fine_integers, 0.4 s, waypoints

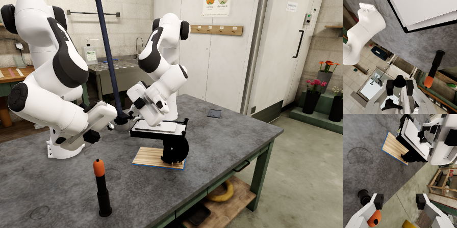R 515 -323 299, -16 72 -67, 39 67 63, 56. L 430 -150 289, -38 -65 -66, 85 4 -53, 22. Camera 1133 -550 649, -69 60 -41, 65 76 2
51464,-32273,29947,-4412,-25847,-10707,5584,42954,-15002,28873,16980,21873,-12503,2153

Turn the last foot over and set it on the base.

53942,-34647,28456,-3002,-29208,-5522,5584,40462,-14570,26345,19092,23499,-6319,1376
